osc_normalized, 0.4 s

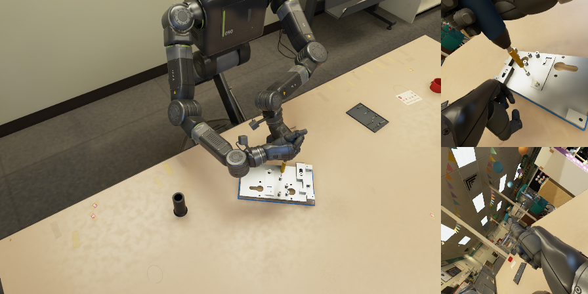R 565 -101 234, -38 91 14, 92 37 12, 0, tips 67 94 79, 21 44 81, 5 37 76, -11 33 72, -28 42 75. L 499 -108 39, -14 -9 -99, -94 -30 16, 5, tips 17 -32 107, 18 -62 108, 6 -44 74, -10 -41 66, -21 -39 59. Base. Camera 1072 -720 1057, -54 35 -77, 54 84 0

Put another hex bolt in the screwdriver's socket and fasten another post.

[-0.002, -0.004, -0.020, 0.000, 0.000, 0.000, 1.00, 0.000, 0.000, 0.000, 0.000, 0.000, 0.000, 0.000, 0.000, 0.000, 0.000, 0.000, 0.000, 0.000, 0.000, 0.000, 0.000, 0.000, 0.000, 0.000, 0.000, 0.000, 0.89, 0.000, 0.000, 0.000, 0.000, 0.000, 0.000, 0.000, 0.000, 0.000, 0.000, 0.000, 0.000, 0.000, 0.000, 0.000, 0.000, 0.000, 0.000]
